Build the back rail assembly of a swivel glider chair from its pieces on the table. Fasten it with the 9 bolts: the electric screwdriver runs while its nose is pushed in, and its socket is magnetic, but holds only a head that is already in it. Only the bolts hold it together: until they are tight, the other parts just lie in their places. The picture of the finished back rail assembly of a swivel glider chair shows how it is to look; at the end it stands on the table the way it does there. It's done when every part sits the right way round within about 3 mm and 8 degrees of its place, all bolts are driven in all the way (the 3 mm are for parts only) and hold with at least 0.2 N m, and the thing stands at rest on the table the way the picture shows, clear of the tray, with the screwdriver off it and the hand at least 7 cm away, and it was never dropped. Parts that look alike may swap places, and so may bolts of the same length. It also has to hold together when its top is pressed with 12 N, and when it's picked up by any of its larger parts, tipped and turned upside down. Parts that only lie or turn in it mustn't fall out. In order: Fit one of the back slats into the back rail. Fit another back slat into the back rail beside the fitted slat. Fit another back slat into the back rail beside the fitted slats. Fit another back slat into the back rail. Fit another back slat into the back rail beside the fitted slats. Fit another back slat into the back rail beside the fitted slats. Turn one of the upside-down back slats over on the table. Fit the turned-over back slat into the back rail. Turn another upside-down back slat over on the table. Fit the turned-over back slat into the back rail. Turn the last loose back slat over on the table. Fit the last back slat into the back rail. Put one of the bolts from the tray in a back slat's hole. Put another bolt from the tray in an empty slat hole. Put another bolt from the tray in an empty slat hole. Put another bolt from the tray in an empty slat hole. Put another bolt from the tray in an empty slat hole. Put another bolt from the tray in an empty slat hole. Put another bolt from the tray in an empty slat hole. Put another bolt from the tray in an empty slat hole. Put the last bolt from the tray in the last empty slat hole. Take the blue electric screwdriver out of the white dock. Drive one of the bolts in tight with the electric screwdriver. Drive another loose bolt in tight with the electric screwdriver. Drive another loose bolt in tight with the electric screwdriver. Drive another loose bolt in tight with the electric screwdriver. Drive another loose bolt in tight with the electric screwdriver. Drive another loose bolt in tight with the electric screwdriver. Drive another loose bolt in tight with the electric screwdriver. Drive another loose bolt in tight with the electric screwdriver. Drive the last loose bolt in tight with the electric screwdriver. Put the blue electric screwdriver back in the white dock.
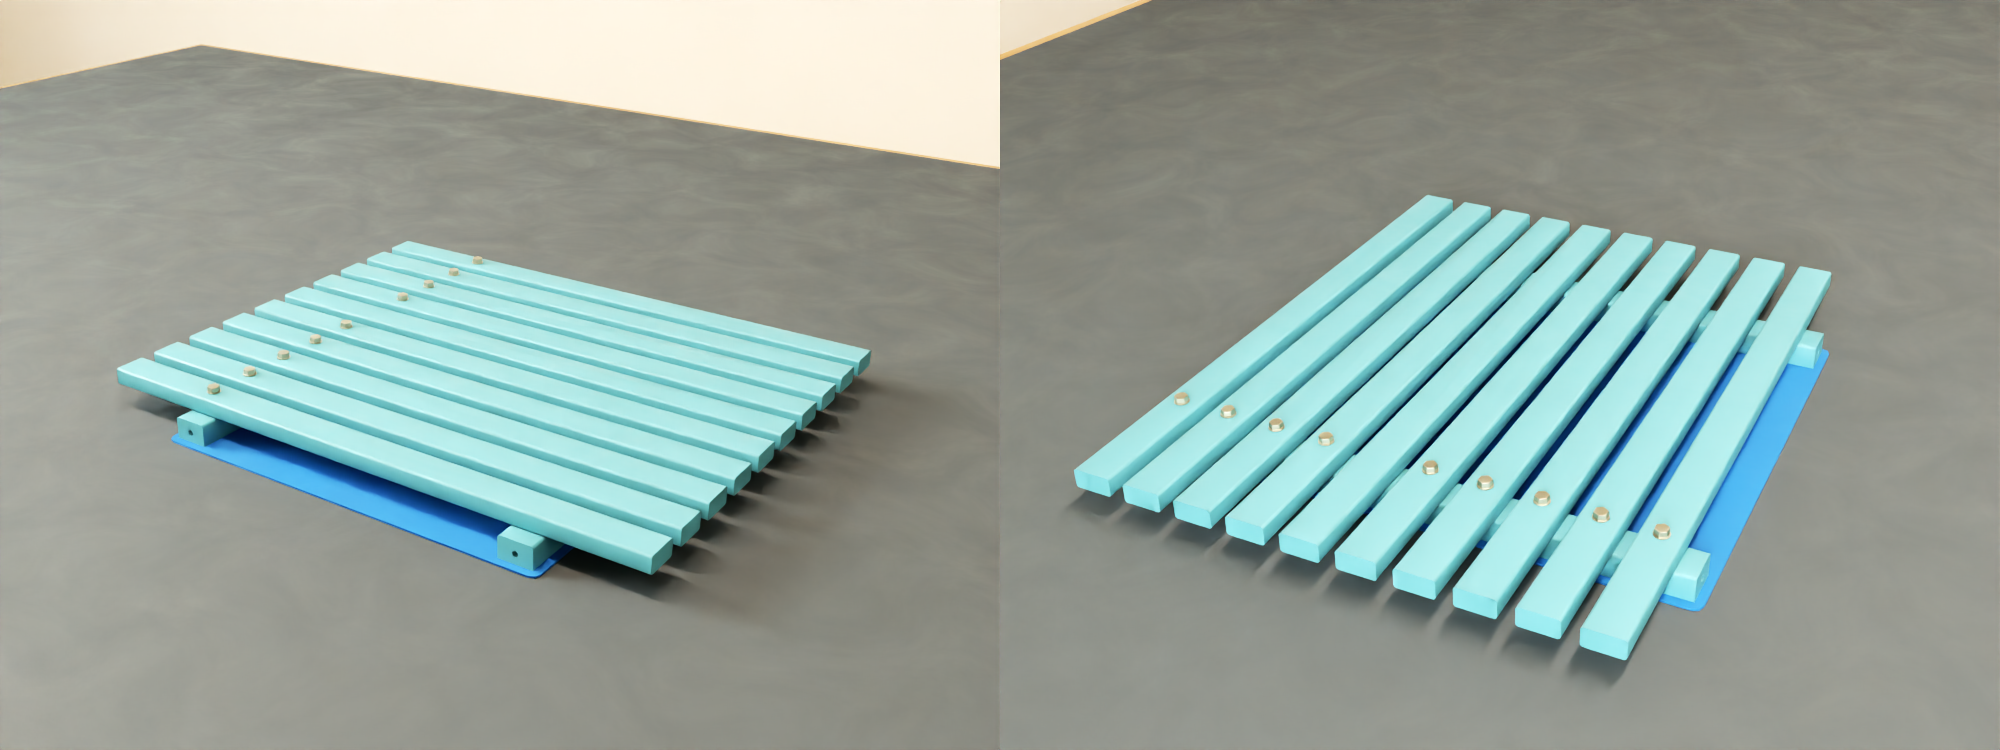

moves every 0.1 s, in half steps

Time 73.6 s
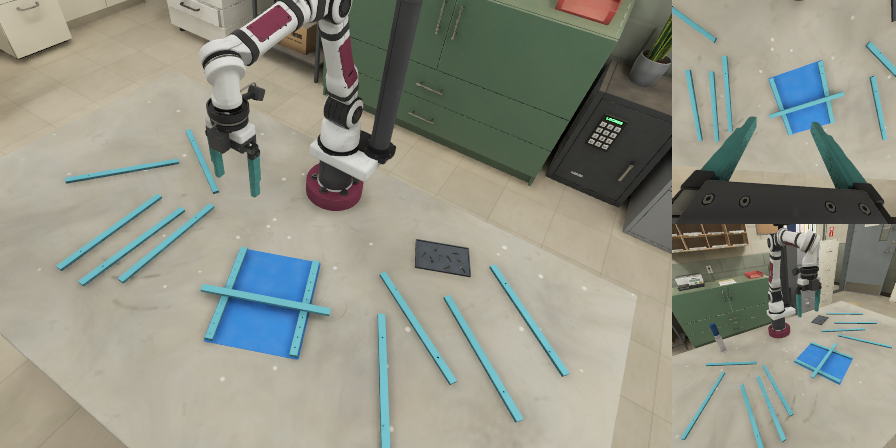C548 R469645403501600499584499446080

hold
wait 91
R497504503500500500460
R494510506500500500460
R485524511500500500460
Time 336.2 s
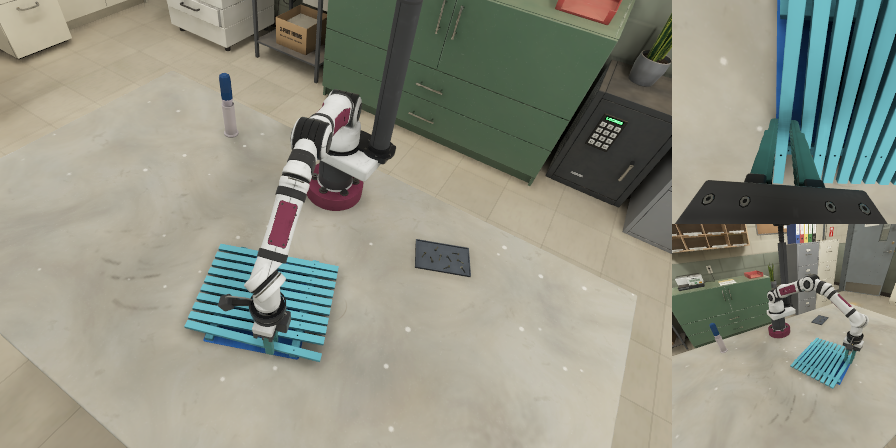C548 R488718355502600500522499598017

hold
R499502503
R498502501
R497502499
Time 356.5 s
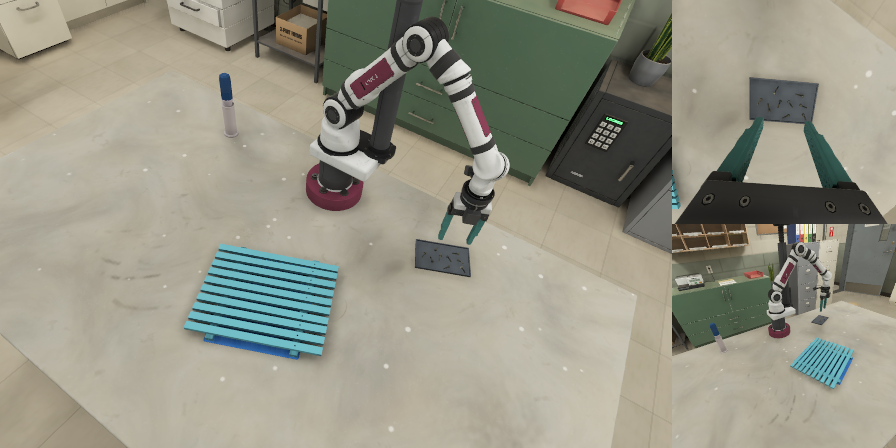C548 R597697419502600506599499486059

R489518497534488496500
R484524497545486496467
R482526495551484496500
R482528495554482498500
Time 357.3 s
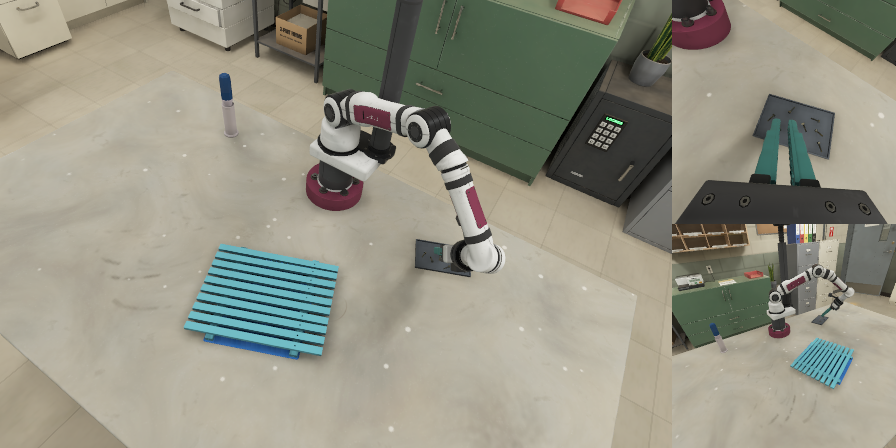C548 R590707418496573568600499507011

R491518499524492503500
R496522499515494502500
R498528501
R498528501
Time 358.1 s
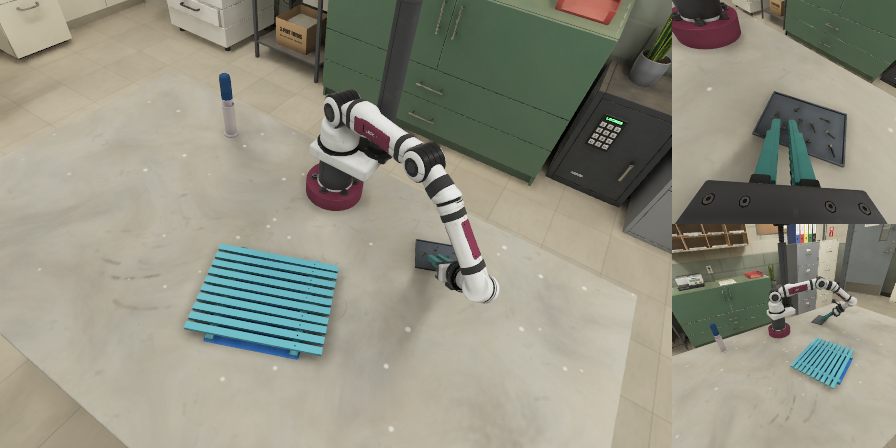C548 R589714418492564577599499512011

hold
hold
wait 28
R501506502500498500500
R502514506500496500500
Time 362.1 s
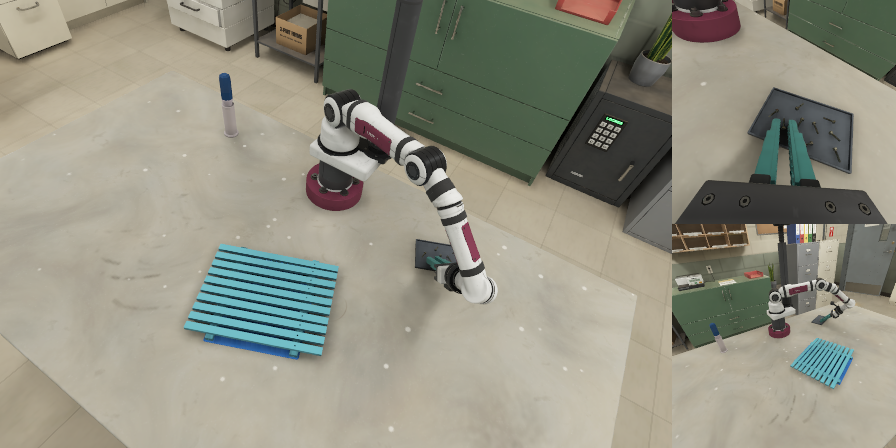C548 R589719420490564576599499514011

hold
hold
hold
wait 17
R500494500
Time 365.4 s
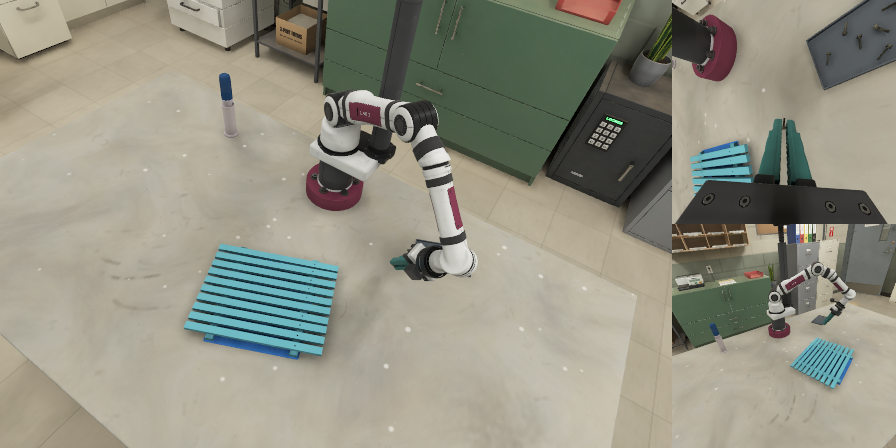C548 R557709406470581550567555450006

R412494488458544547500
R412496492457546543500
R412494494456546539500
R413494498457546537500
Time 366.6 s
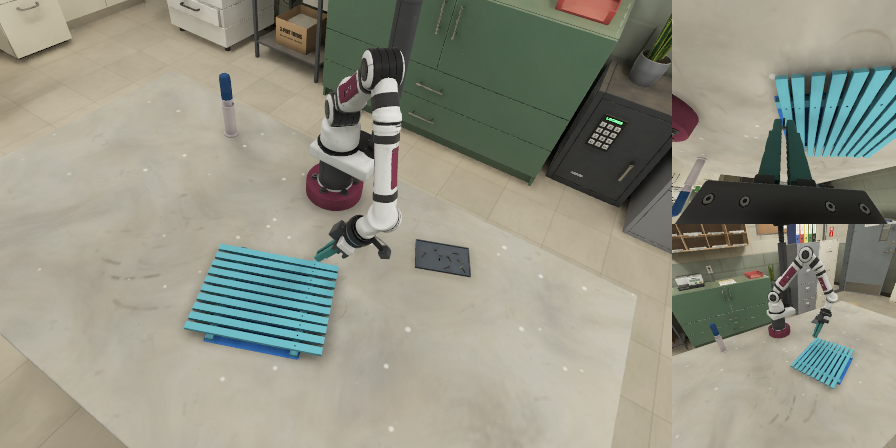C548 R510707408451585520463500407006

R496524501
R500514500
hold
hold
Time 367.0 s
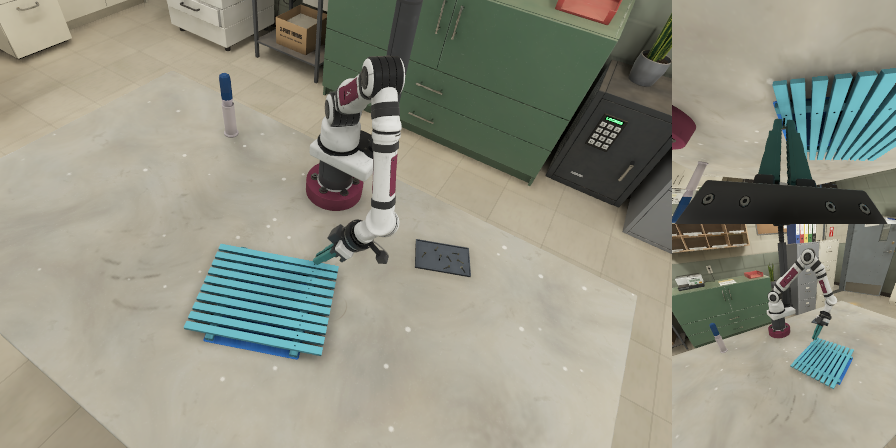C548 R510711408451585520461500408006

hold
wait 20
R499502498
R497504497
R497506497
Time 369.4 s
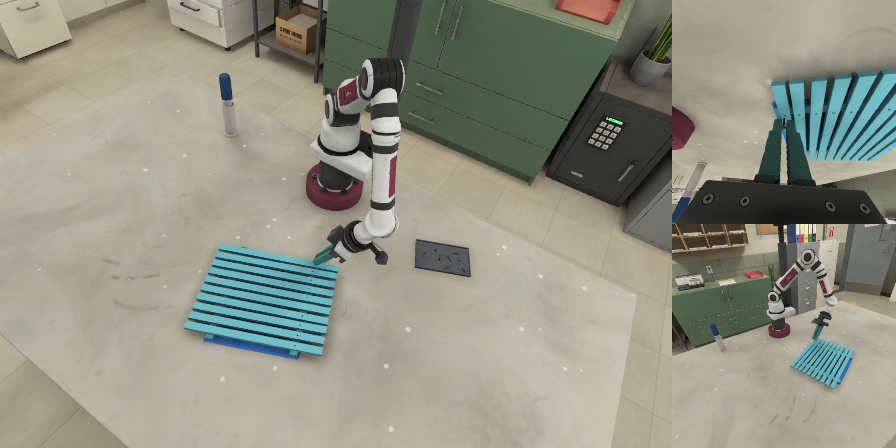C548 R509711407451585520461500408006

R499506496
R499504498
R500504500
hold
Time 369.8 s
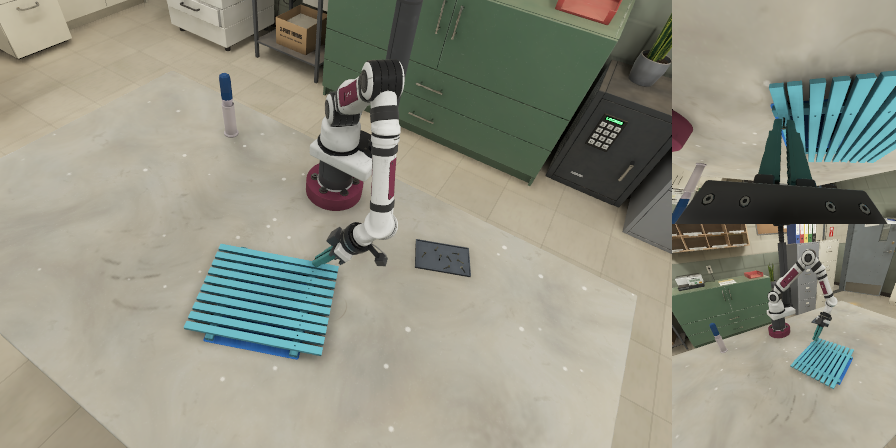C548 R509712407451585520461500408006

R498502501
hold
R499500498
R502500499
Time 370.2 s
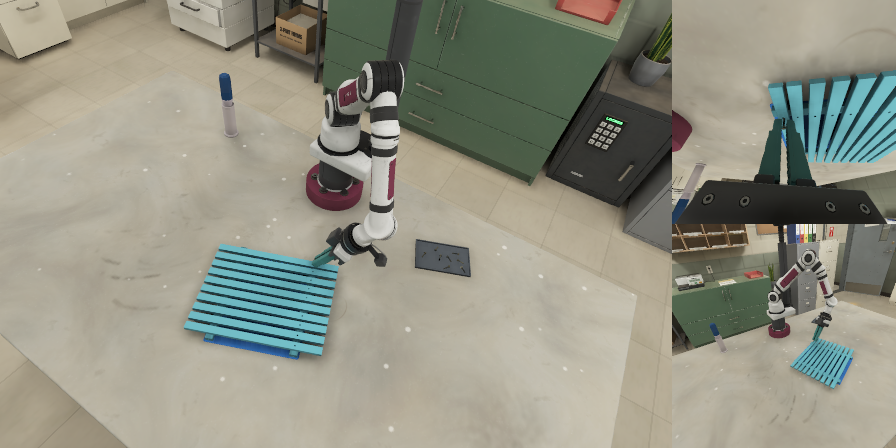C548 R509712407451585520461500408006

hold
R501500502
R499502503
hold
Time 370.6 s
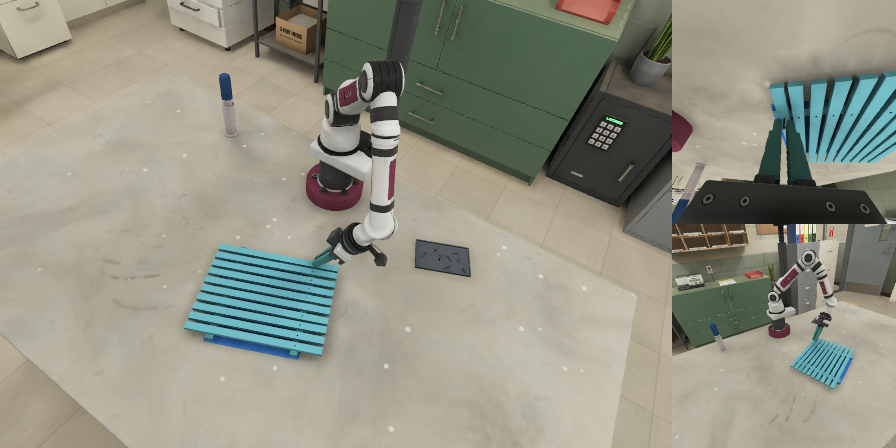C548 R509712407451585520461500408006

hold
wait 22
R499498498
R499496498
hold
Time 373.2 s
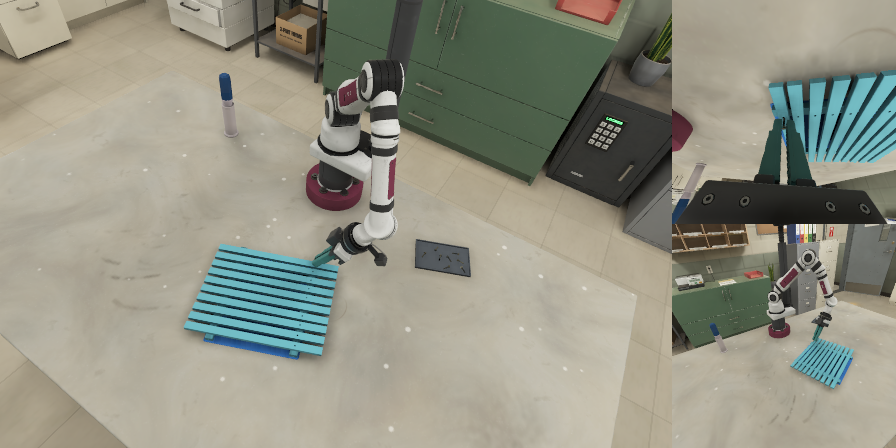C548 R509712407451585520461500408006

hold
R500502500
R500504500
hold
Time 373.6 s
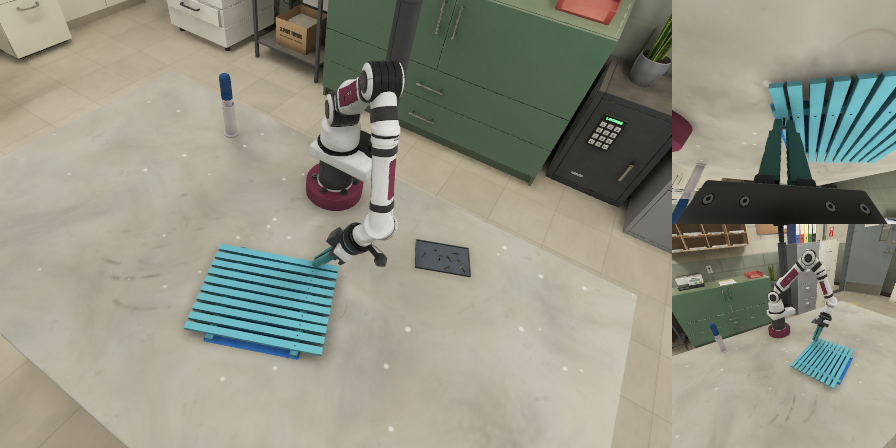C548 R509712407451585520461500408006

hold
R500502500
hold
hold
R501504502
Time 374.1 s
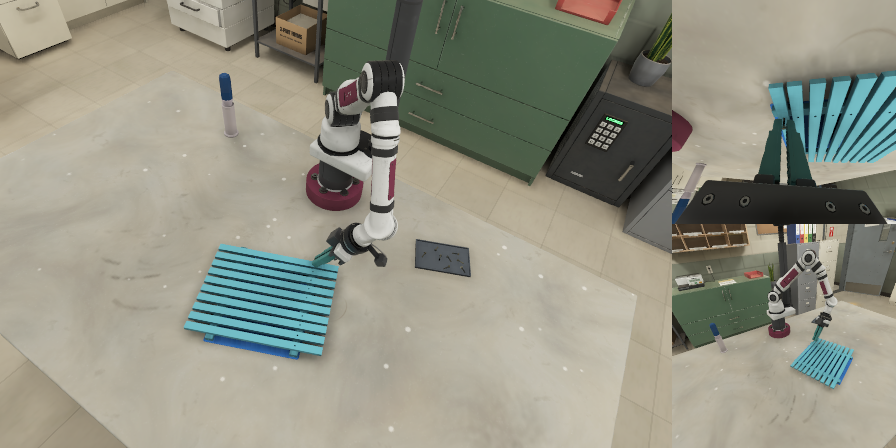C548 R509712407451585520461500408006

hold
R500500500
R497500499
hold
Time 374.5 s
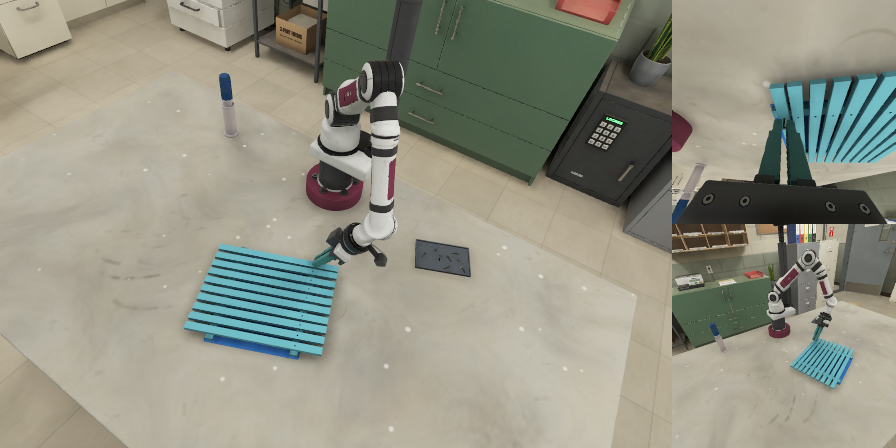C548 R509713407452585520461500408006

hold
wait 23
R500498500
R499498503
hold
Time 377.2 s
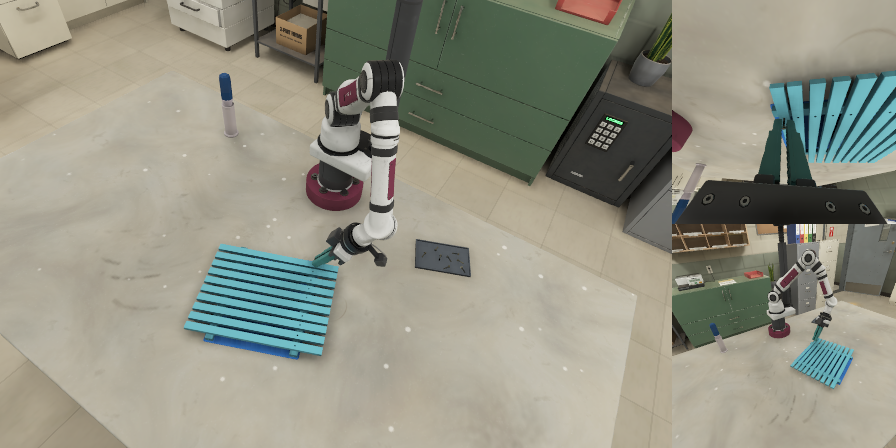C548 R509712407451585520461500408006

R498500501
R498502501
hold
R500502500
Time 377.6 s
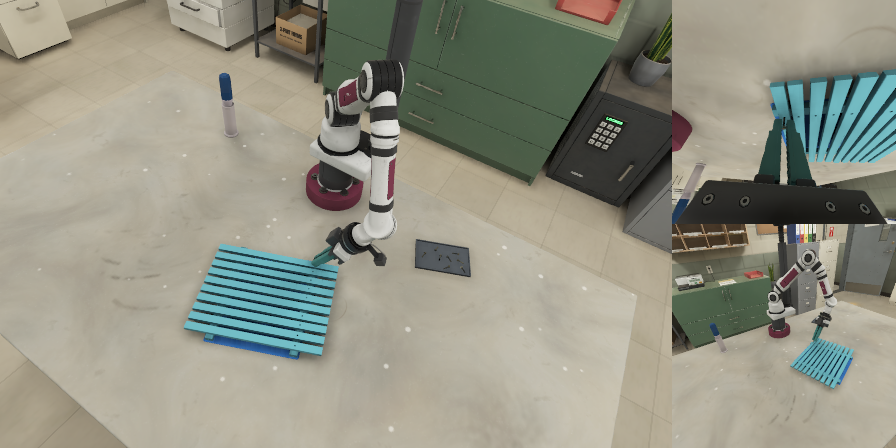C548 R509712407451585520461499408006

hold
hold
R501504502
hold
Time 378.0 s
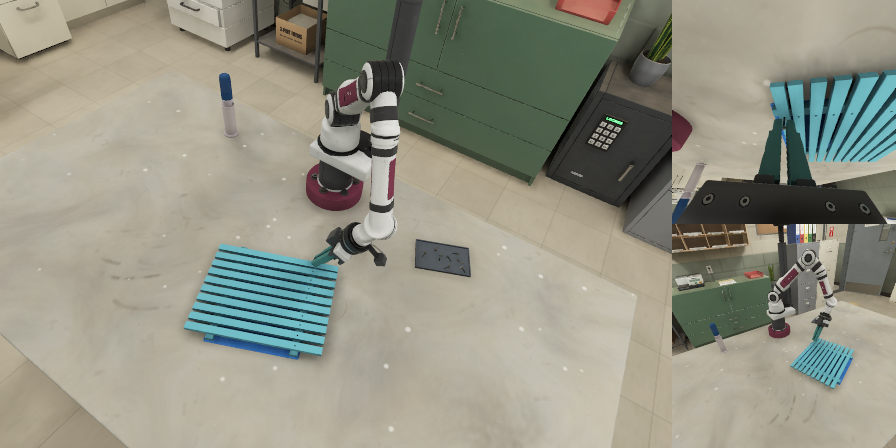C548 R509712407451585520461499408006

R500500500
R500502500
hold
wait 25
R500500500
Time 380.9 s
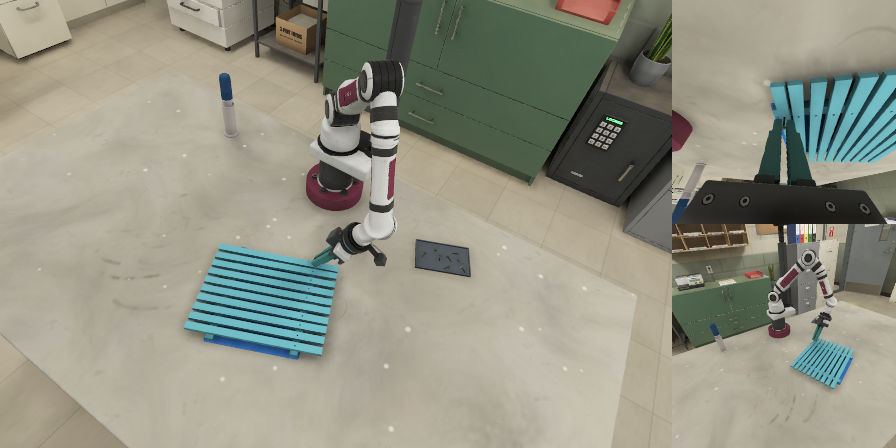C548 R509712407451585520461500408006

R500498500
hold
R499502498
hold
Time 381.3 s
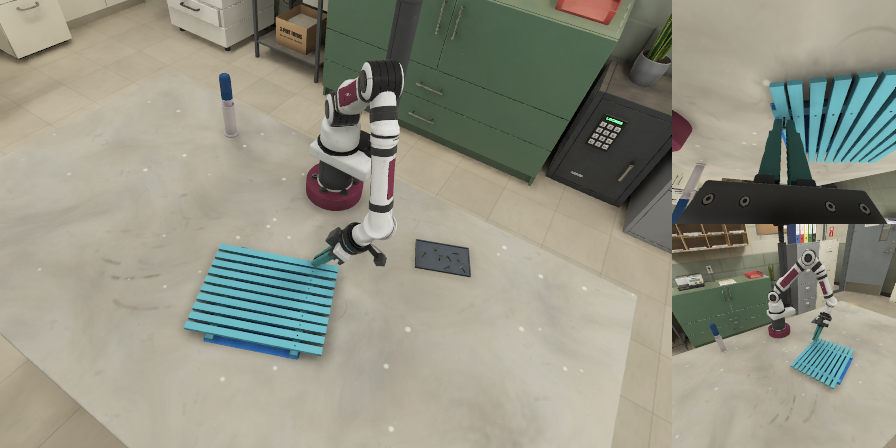C548 R509712407451585520461500408006

R502502499
hold
hold
R501502502
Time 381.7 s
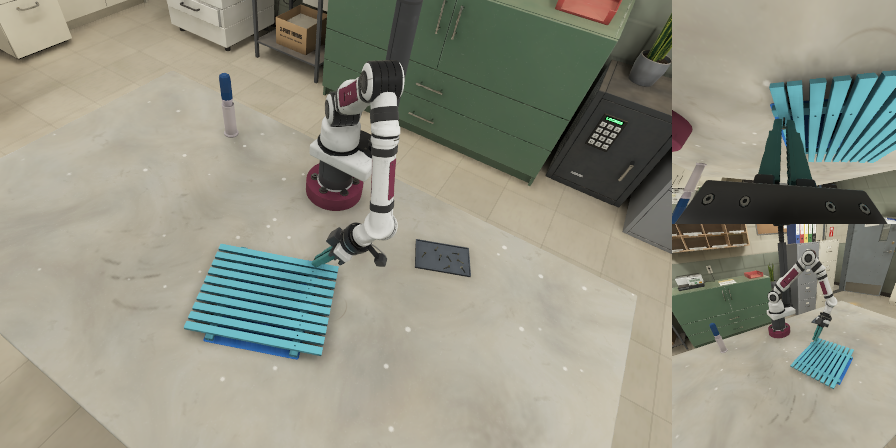C548 R509712407451585520461500408006

R498502501
hold
R497504499
R499504498
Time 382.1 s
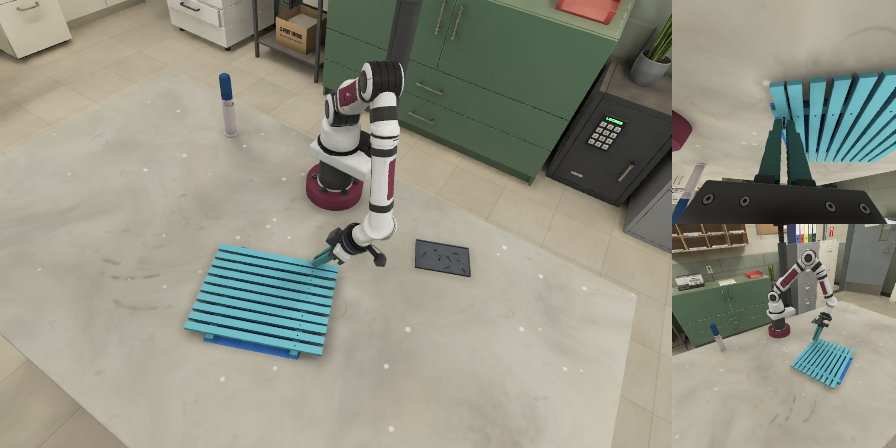C548 R509712407451585520461500408006

R500500500
R500502500
hold
hold
hold
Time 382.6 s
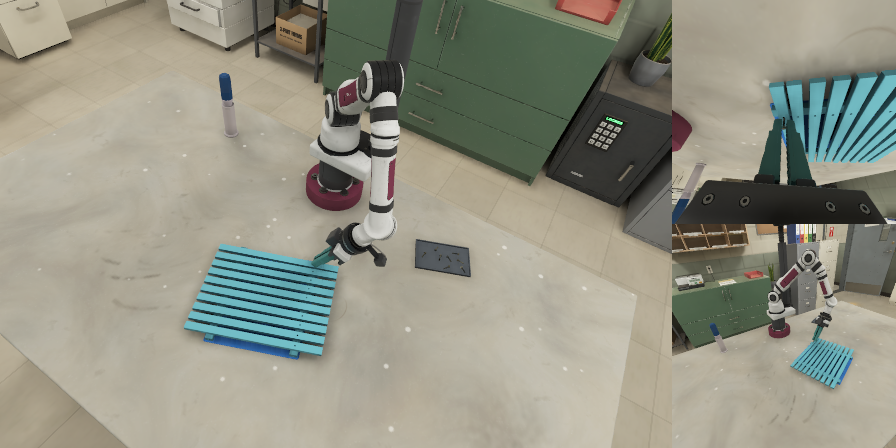C548 R509712407451585520461500408006

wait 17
R499502498
R499500498
R502498499
hold
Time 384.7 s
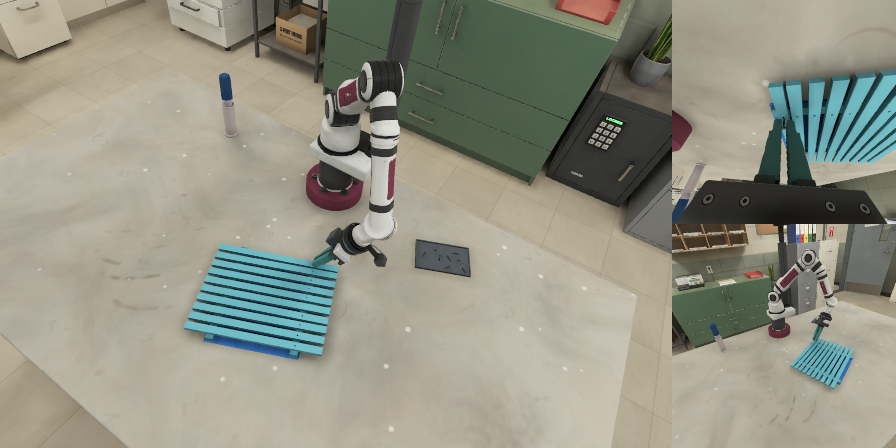C548 R509712407451585520461499408006

R503500501
R501502502
R500502500
R502502499
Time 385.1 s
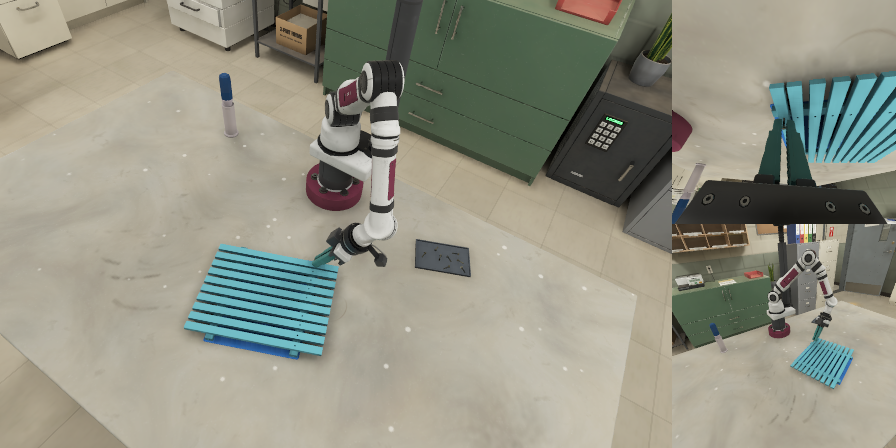C548 R509712407451585520461500408006

hold
R501500502
R498500501
hold
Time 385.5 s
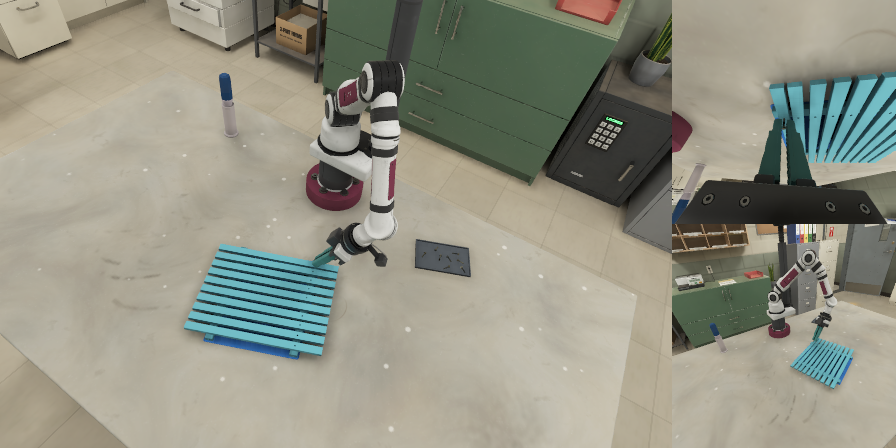C548 R509713407451585520461500408006

R499502498
hold
hold
R501500502
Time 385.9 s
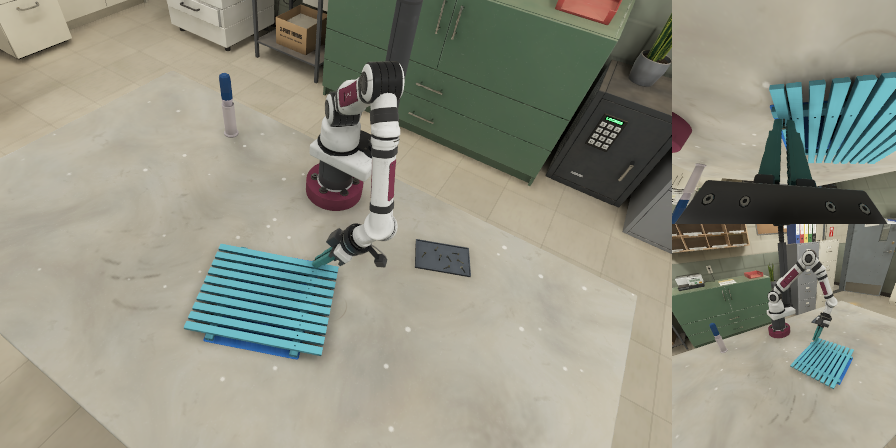C548 R509713407451585520461500408006

hold
R500502500
hold
R500504500
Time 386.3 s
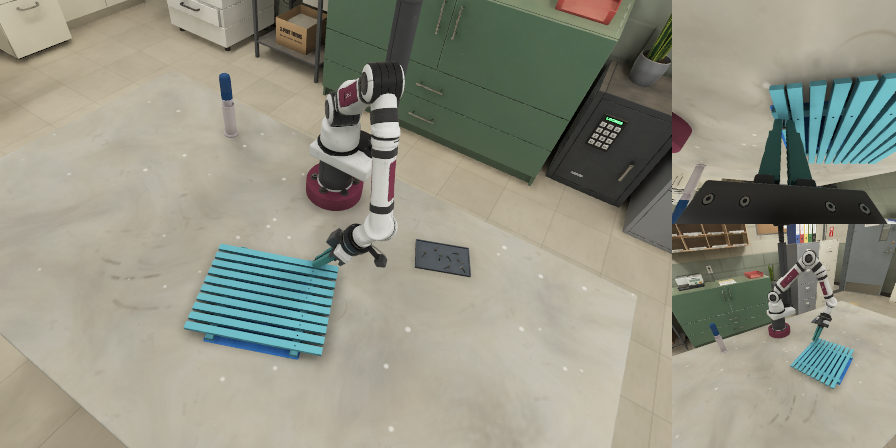C548 R509713407451585520461500408006

R500504500
R500506500
R501506502
R501502504
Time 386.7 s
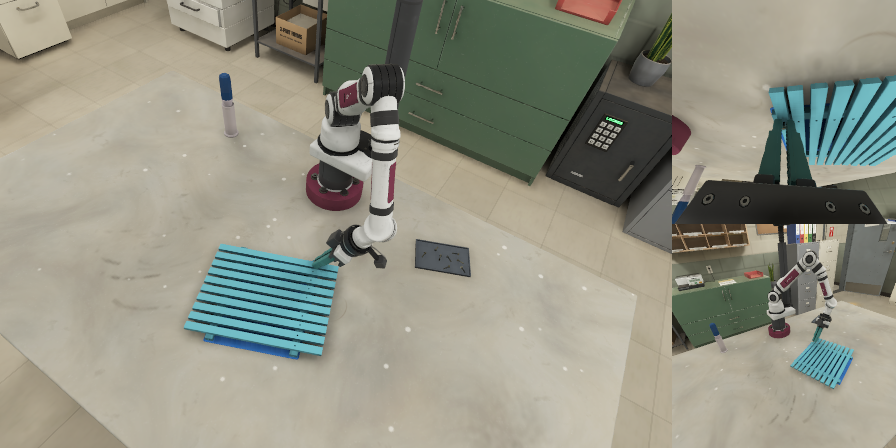C548 R509714407451585520461500408006

hold
hold
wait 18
R500500500500500500515
R500500500500500500507
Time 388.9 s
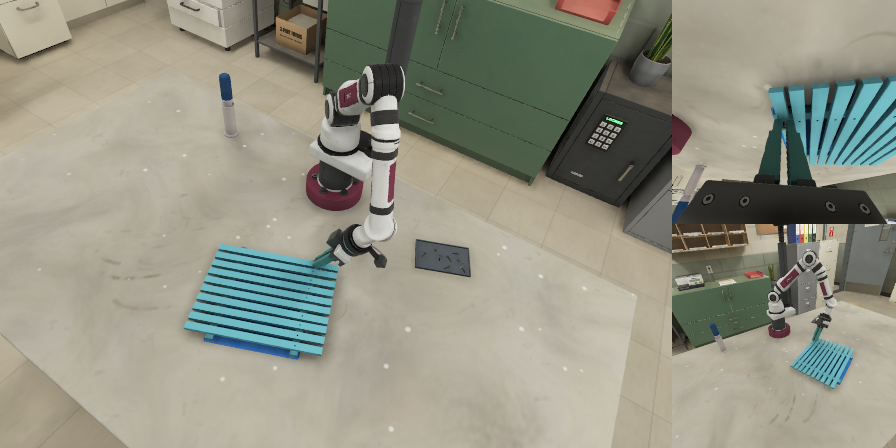C548 R509714407451585520461500408006

hold
hold
hold
hold
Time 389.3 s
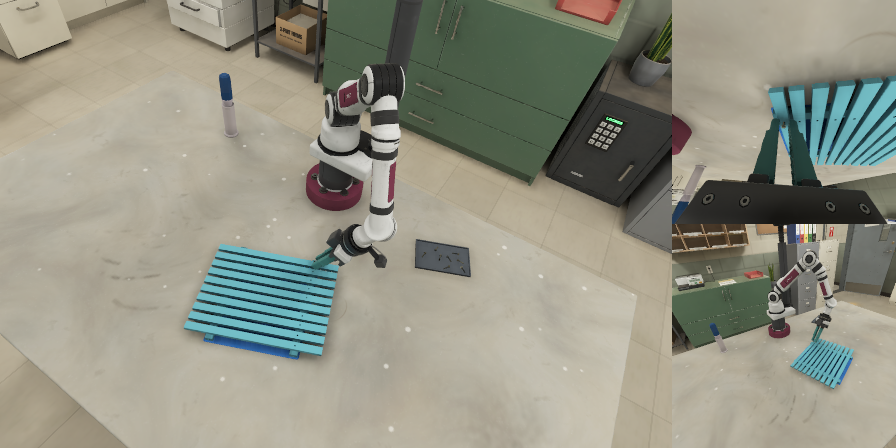C548 R509714407451585520461500408013

hold
hold
hold
hold
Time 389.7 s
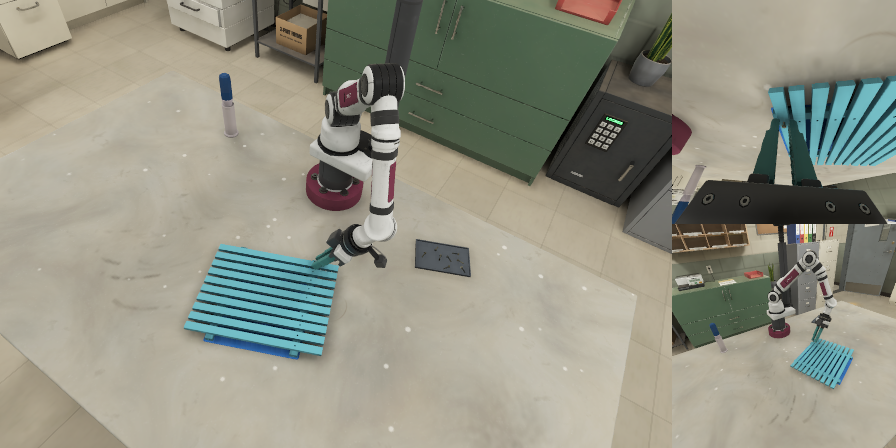C548 R509714407451585520461500408013

hold
hold
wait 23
R502494499
R502482499
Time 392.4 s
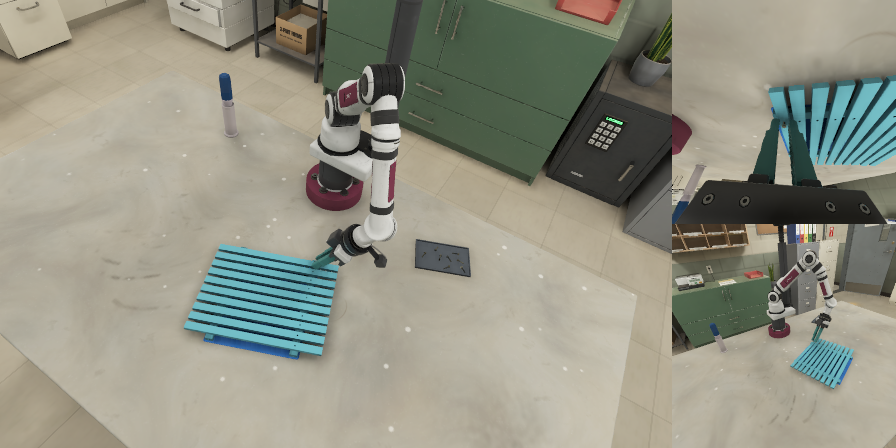C548 R509714407451585520461500408013

R502474499500498500500
R504472499502494499500
R511478496508482498500
R520490496514470498500
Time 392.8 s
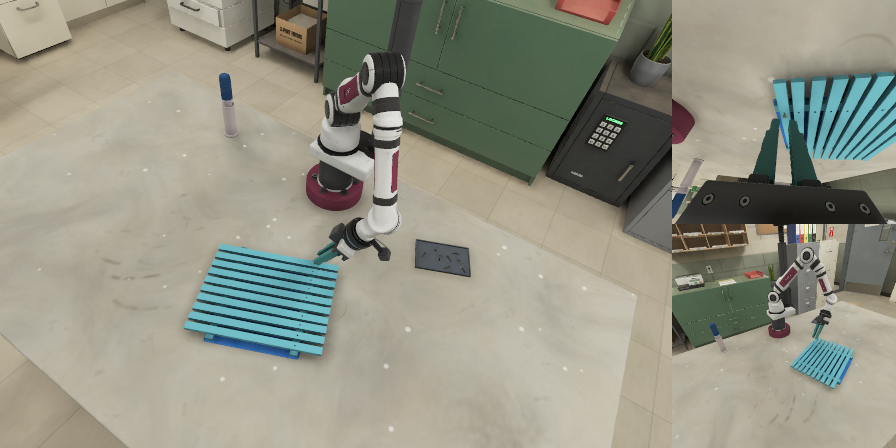C548 R511708407451585519467502405013

R529498493520456498500
R537502492524442497500
R544502493529434497500
R544502493531432499500
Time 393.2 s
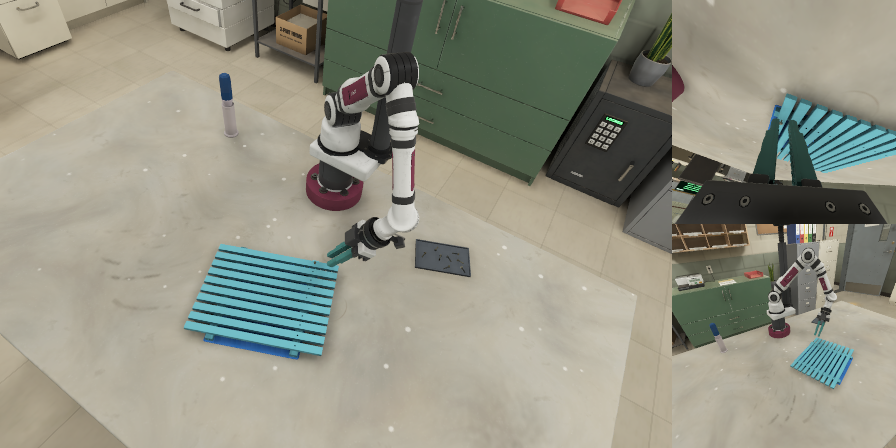C548 R519709405446583512508519402013

R544502494533432498503
R545500496533432498500
R546500498534434500500
R544500499533434504495
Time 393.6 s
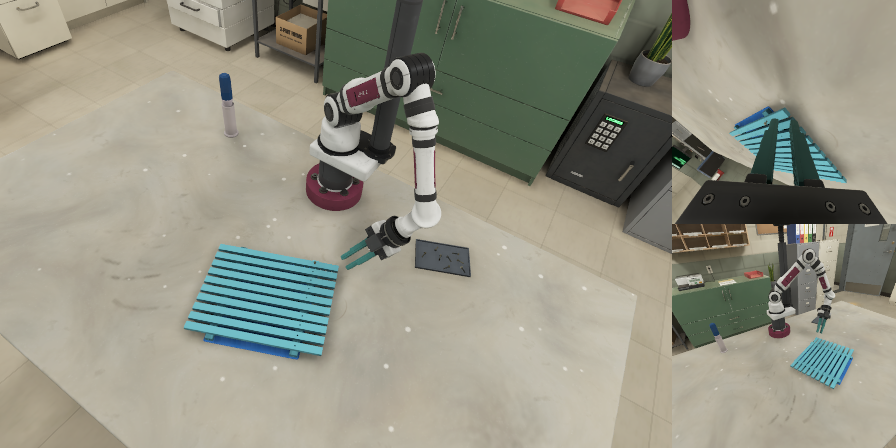C548 R530709405442581503553541426016

R544500501533434504500
R547500504535434506500
R547498504536434508500
R548498506534434508500
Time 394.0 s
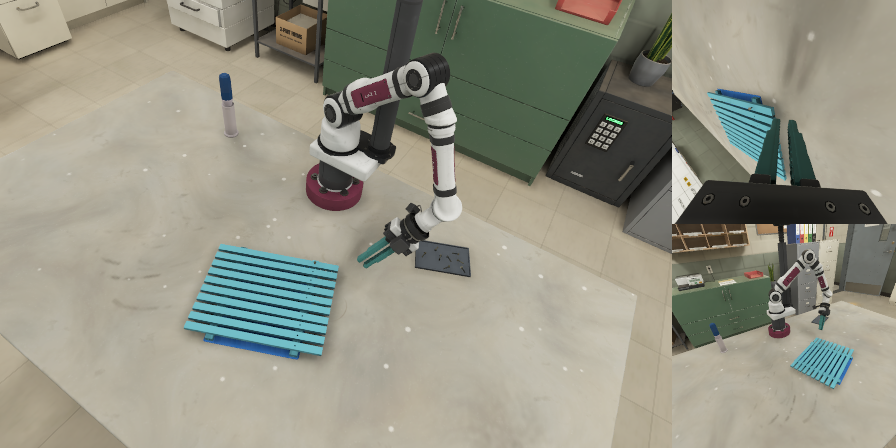C548 R540709406438578493577558473011

R549500508535434510500
R549502508535434512500
R547502510534436514500
R547502510535436516500
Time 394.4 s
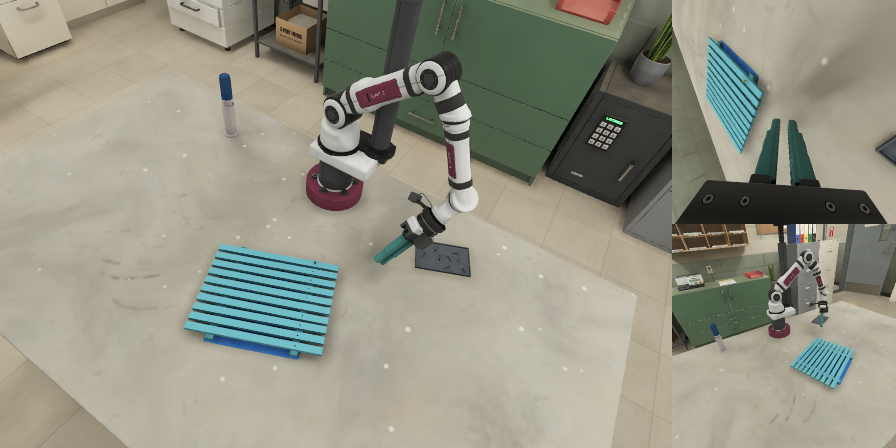C548 R551709409437576482571565528011

R548504512535436516500
R547504515533436519500
R547502517532436521500
R546502519532436521500
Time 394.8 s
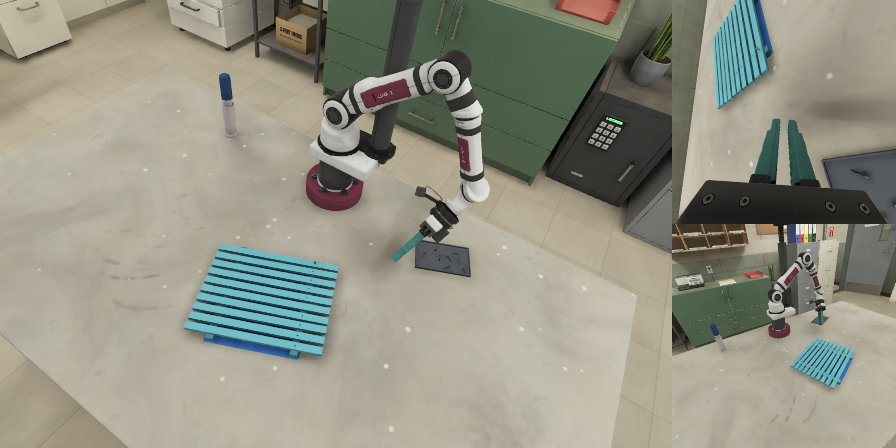C548 R561710412438572470536561571011

R546502519533436523500
R546502519533438525500
R545502522532438528500
R543502524530438528500
